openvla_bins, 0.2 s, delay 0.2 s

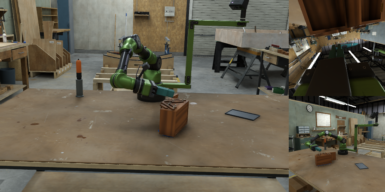R 108 -11 1206, 96 23 16, -10 -27 96, 6. Camera 473, 3 -96 -26

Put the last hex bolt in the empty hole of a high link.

125 133 129 128 135 127 0
